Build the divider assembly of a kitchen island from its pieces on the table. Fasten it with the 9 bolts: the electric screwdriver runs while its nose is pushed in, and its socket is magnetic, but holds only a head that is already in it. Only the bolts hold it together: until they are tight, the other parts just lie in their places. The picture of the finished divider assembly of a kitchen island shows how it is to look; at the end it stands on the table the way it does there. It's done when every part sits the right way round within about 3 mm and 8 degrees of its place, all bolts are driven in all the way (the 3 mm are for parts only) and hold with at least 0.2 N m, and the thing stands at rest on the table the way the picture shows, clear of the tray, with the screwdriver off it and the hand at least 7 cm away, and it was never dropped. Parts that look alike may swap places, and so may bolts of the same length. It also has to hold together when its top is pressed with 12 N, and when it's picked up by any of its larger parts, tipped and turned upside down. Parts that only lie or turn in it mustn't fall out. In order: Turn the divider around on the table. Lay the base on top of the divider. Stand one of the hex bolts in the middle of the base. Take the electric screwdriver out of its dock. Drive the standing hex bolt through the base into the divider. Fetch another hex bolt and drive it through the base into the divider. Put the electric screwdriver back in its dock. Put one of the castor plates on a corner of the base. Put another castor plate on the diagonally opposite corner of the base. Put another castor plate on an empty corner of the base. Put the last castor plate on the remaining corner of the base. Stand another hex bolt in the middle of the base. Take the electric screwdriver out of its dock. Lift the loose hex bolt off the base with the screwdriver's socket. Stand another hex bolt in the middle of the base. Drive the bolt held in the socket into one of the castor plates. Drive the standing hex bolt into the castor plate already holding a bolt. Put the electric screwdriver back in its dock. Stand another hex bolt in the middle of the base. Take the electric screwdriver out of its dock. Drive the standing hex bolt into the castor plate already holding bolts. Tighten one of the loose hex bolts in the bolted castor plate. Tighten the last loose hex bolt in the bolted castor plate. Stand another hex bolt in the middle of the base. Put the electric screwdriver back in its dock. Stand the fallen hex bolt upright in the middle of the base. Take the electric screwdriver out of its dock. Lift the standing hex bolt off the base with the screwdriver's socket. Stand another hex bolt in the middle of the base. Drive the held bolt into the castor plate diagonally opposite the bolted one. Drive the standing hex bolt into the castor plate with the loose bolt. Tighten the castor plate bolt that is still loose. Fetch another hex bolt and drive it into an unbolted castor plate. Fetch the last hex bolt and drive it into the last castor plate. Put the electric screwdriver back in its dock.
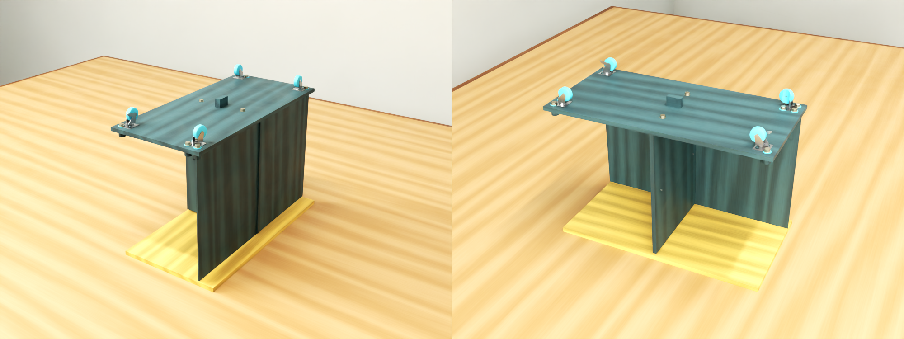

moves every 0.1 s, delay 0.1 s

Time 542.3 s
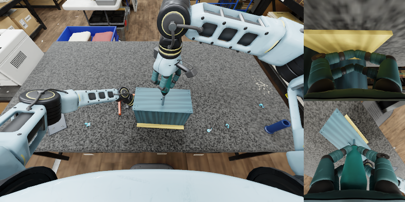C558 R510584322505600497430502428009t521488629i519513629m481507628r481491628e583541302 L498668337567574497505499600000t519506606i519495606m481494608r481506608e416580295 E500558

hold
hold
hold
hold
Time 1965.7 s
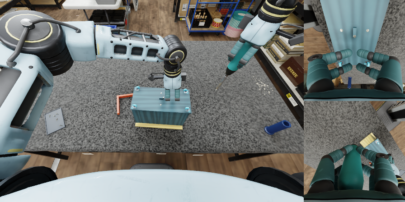C558 R569567333505600500430503429006t522489628i519511629m481504626r481492627e614538275 L522613329514599500507499600008t519512609i519488610m481488609r481512609e443536305 E500558

hold
hold
hold
hold
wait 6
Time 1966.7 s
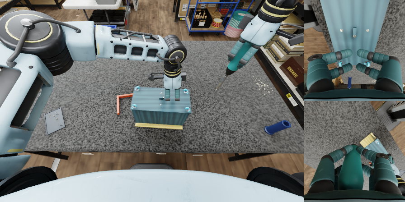C558 R569567333505600500430503429006t522489628i519511629m481504626r481492627e614538275 L522613329514599500507499600008t519512609i519488610m481488609r481512609e443536305 E500558

hold
hold
hold
hold
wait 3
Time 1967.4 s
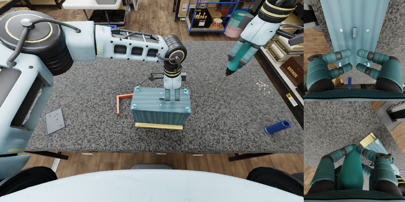C558 R569567333505600500430503429006t522489628i519511629m481504626r481492627e614538275 L522613329514599500507499600008t519512609i519488610m481488609r481512609e443536305 E500558

hold
hold
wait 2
R497498498 L498499499t500499500
R488498497 L488498500500500497500
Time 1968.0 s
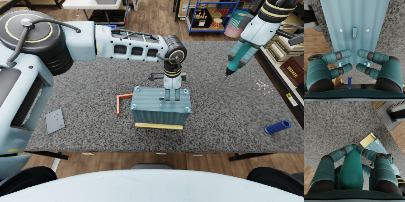C558 R569567333505600500430503429006t522489628i519511629m481504626r481492627e614538275 L522613329514599500507499600008t519512609i519488610m481488609r481512609e443536305 E500558

R475499496 L474498502500500492500i500501499m500501499r500499499
R457499494 L456497505499499486500t500499500m500501500r500499500
R443500493 L441497507499499482500
R433500491e474491529 L432496508498500479500t500498498i500503498m500503498r500497498
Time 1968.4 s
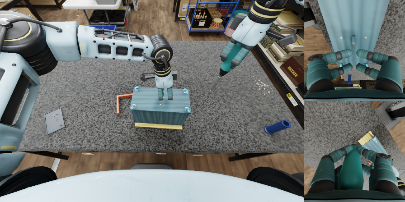C558 R561568332505600500430503429006t522489628i519511629m481504626r481492627e612538278 L513612331523597500507499600006t519511609i519489609m481489609r481511609e433536305 E500558

R430500490 L429497508498500478500t500497498i500505497m500505497r500495497
R430499489 L430498508498500478500t500496497i500506496m500506496r500494496
R431498490 L432500508498500478500t500498499i500503498m500503498r500497498
R431498491 L436505508499500477500t500498499i500503499m500503499r500497499
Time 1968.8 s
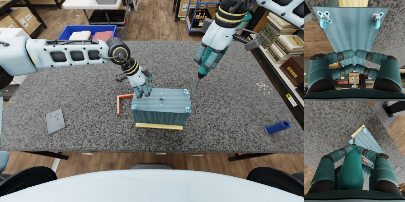C558 R540568330506600500430504429006t522489628i519511629m481504626r481492627e604535287 L494612334546589498506499600000t519508607i519493606m481493606r481507607e407542297 E500558

R432499491 L440513507499500478500t500498500i500503500m500503499r500497499
R434502492 L448523507499499482500
R436504492 L457531506499499489500i500503499
R440507492 L467540505499500494500t500497499m500503499r500496499
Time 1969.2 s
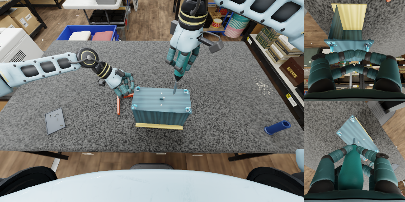C558 R519569328506600499430504429006t522489628i519511629m481504626r481492627e590533297 L477615336565576497506499600000t519507608i519494607m481494607r481506607e390552284 E500558

R444509492500500500500 L474549502i500503498r500496498
R452509493 L481558501m500504498
R461507494500501500500 L486566501i500504498e510526505
R475504496e478497504 L491568501
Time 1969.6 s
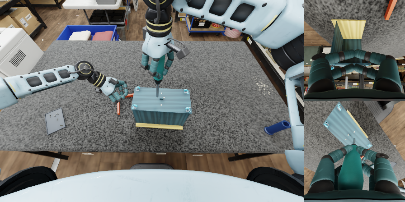C558 R501572326506600499430504429006t522489628i519511629m481504626r481492627e575532302 L468631338568573496506500600000t519506608i519494607m481494607r481506607e388559281 E500558

R488501497 L496567500
L505557499r500496498
L516546498t500497498m500504498
L528533497
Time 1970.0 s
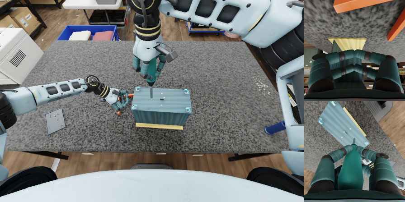C558 R496573325506600499429504429006t522489628i519511629m481504626r481492627e569531303 L467652338568573495506500600000t519507608i519495607m481494607r481506607e394568284 E500558

L538525496
L546519495
L550516495
L549514495
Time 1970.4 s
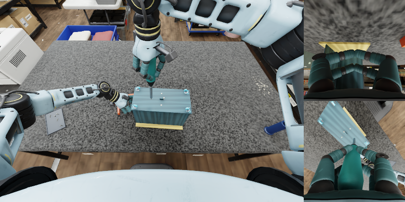C558 R496573325506600499429504429006t522489628i519511629m481504626r481492627e569531303 L479661337568573496506500600000t519506608i519495607m481494608r481506608e401575288 E500558

L544513495
L537510496
L530506497
L520503498
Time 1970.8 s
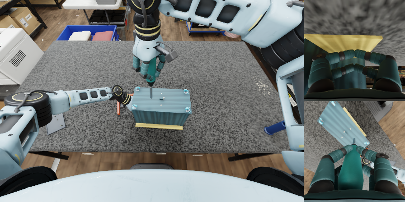C558 R496573325506600499429504430006t522489628i519511629m481504626r481492627e569531303 L492665336568573496506500600000t519506608i519495607m481494608r481506608e410578291 E500558

L511501498
hold
hold
hold
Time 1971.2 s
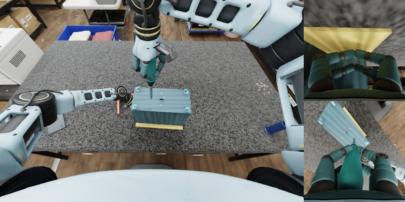C558 R496573325506600499429504429006t522489628i519511629m481504626r481492627e569531303 L496666336568574496506500600000t519506608i519495607m481494608r481506608e413579293 E500558

hold
hold
hold
hold
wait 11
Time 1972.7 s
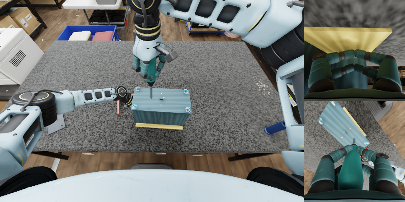C558 R496573325506600499429504429006t522489628i519511629m481504626r481492627e569531303 L496666336568574496506500600000t519506608i519495607m481494608r481506608e413579293 E500558

hold
hold
hold
hold
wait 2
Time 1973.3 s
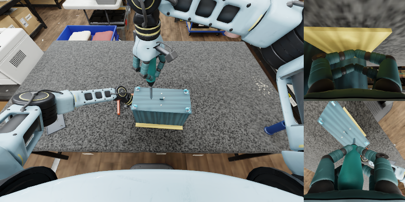C558 R496573325506600499429504429006t522489628i519511629m481504626r481492627e569531303 L496666336568574496506500600000t519506608i519495607m481494608r481506608e413579293 E500558

hold
hold
hold
hold
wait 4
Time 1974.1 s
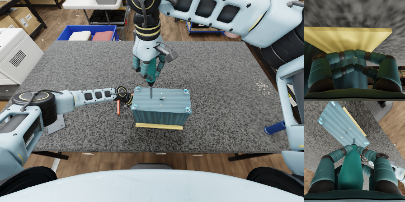C558 R496573325506600499429504430006t522489628i519511629m481504626r481492627e569531303 L496666336568574496506500600000t519506608i519495607m481494608r481506608e413579293 E500558

hold
hold
hold
hold
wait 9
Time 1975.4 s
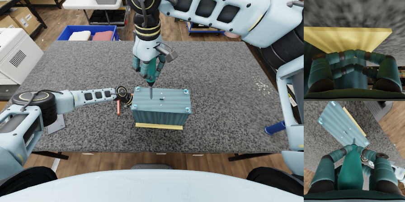C558 R496573325506600499429504429006t522489628i519511629m481504626r481492627e569531303 L496666336568574496506500600000t519506608i519495607m481494608r481506608e413579293 E500558

hold
hold
hold
hold
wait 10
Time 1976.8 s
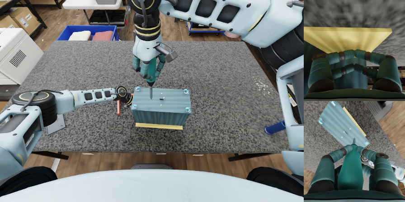C558 R496573325506600499429504429006t522489628i519511629m481504626r481492627e569531303 L496666336568574496506500600000t519506608i519495607m481494608r481506608e413579293 E500558

hold
hold
hold
hold
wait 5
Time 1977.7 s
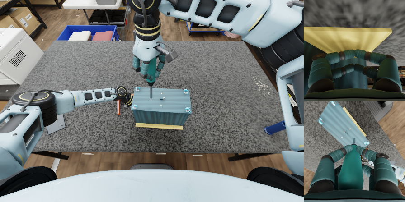C558 R496573325506600499429504429006t522489628i519511629m481504626r481492627e569531303 L496666336568574496506500600000t519506608i519495607m481494608r481506608e413579293 E500558

hold
hold
hold
hold
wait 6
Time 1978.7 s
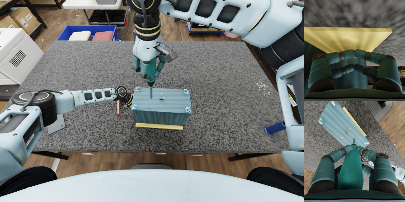C558 R496573325506600499429504429006t522489628i519511629m481504626r481492627e569531303 L496666336568574496506500600000t519506608i519495607m481494608r481506608e413579293 E500558

hold
hold
hold
hold
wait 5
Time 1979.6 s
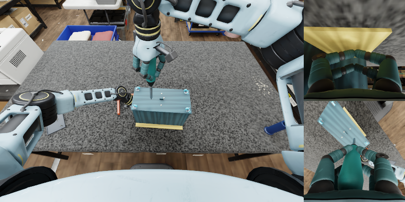C558 R496573325506600499429504429006t522489628i519511629m481504626r481492627e569531303 L496666336568574496506500600000t519506608i519495607m481494608r481506608e413579293 E500558

hold
hold
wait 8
R499498498
R491497496
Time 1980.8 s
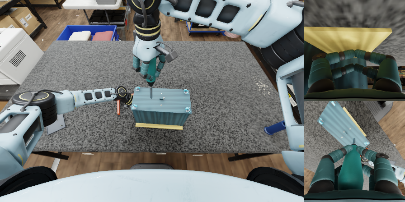C558 R496573325506600499429504429006t522489628i519511629m481504626r481492627e569531303 L496666336568574496506500600000t519506608i519495607m481494608r481506608e413579293 E500558

R481496493
R470495488
R462495485
R458497482501500501500
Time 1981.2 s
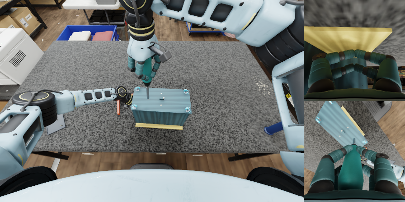C558 R491572324506600499429504429006t522489628i519511629m481504626r481492627e564531304 L496666336568574496506500600000t519506608i519495607m481494608r481506608e413579293 E500558

R460499482
R467501484
R476501487501499501500
R486501492
